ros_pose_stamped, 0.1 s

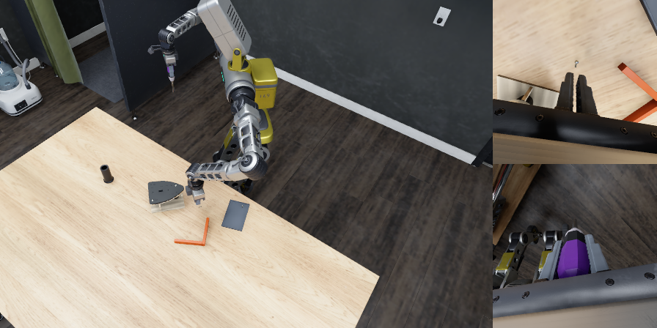R 350 -298 1012, 0 0 -100, 18 -98 0, 32. L 275 398 814, 0 0 -100, -18 98 0, 6. Base. Camera 284 1365 2222, -14 -63 -76, -99 16 5
right_pose: {position: {x: 0.3497, y: -0.2984, z: 1.0121}, orientation: {x: -0.996, y: -0.089, z: 0.000, w: 0.002}}
right_gripper: {position: 0.0318}
left_pose: {position: {x: 0.2753, y: 0.3981, z: 0.8142}, orientation: {x: 0.092, y: -0.996, z: -0.002, w: 0.001}}
left_gripper: {position: 0.0063}
base: {forward: 0.0000, left: 0.0000, turn_left: 0.000}

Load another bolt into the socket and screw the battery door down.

right_pose: {position: {x: 0.3496, y: -0.2983, z: 1.0131}, orientation: {x: -0.996, y: -0.089, z: 0.000, w: 0.002}}
right_gripper: {position: 0.0003}
left_pose: {position: {x: 0.2753, y: 0.3981, z: 0.8092}, orientation: {x: 0.092, y: -0.996, z: -0.001, w: 0.001}}
left_gripper: {position: 0.0082}
